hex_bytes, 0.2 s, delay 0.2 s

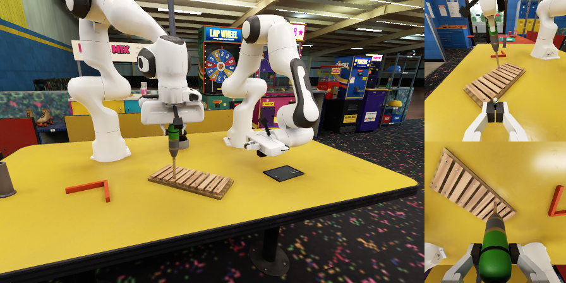R -129 183 685, -6 99 16, -95 -1 -31, 36. L 144 267 781, -95 11 -29, -30 0 96, 2. Camera 401, 0 30 95, 100 -1 0

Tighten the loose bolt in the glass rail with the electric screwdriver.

9458028047F167C806FFA8007FF7FE801800800FFF
